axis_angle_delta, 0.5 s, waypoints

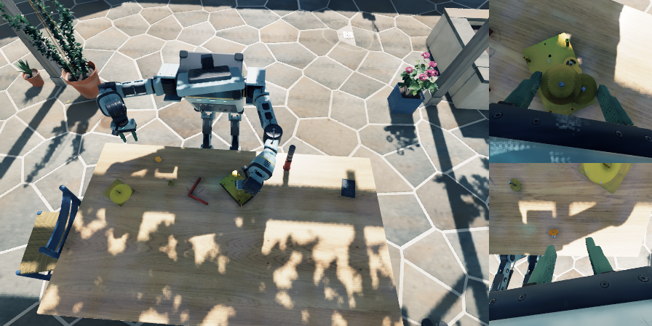R 439 -403 1038, 13 1 -99, 24 -97 3, 47. L 584 219 896, -49 -19 -85, -18 98 -12, 87. Base. Camera 1209 256 2187, -50 -3 -86, -7 100 0

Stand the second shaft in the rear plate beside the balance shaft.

right position: 0.0 0.0 0.0
left position: 0.1 -0.9 -2.9; rotation: 0.51 0.37 0.78 9.0; gripper: 7.7
